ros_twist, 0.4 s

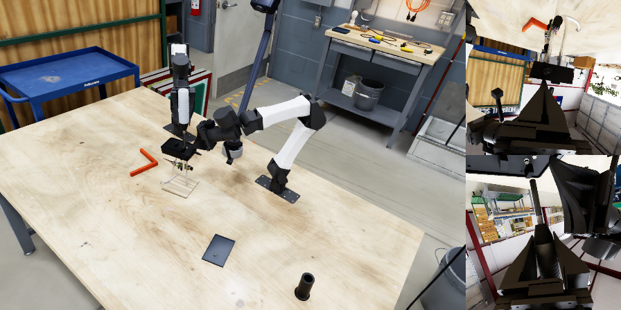R 333 13 317, 59 72 -36, -77 64 0, 36. L 306 43 210, 31 -86 -40, 94 34 0, 0. Camera 1019 725 921, -65 -46 -60, -63 77 9

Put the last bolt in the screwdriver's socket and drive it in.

right_twist: {linear: {x: 0.000, y: 0.000, z: 0.005}, angular: {x: 0.01, y: -0.01, z: 0.00}}
right_gripper: {position: 0.026}
left_twist: {linear: {x: 0.000, y: 0.000, z: 0.000}, angular: {x: 0.00, y: 0.00, z: 0.00}}
left_gripper: {position: 0.000}
